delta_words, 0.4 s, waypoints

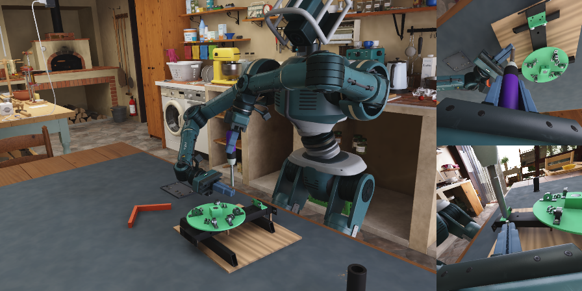R 17 491 1136, 79 19 -58, -59 0 -81, 2. L 20 334 1130, -34 94 -1, 3 0 -100, 29. Base. Camera 584, -1 28 96, 100 5 0

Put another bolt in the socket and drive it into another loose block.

R right 0 close 1 L down 8 close 29 B500500500
